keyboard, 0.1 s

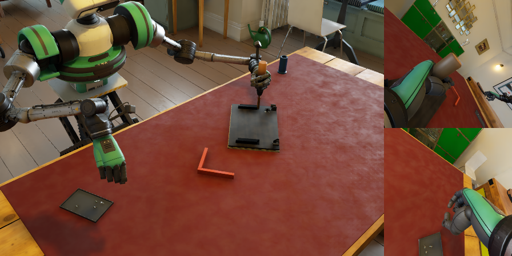R -215 788 857, 0 100 1, 48 1 -88, 4, tips 17 33 106, 18 61 108, 6 43 74, -10 40 66, -21 39 60. L 250 782 1431, -62 0 -79, -79 1 62, 0, tips 14 -48 121, 23 -43 123, 5 -46 123, -9 -34 65, -21 -36 65. Base. Camera 1720, 0 58 82, 100 0 0

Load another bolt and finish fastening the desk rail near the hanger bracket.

L> f1
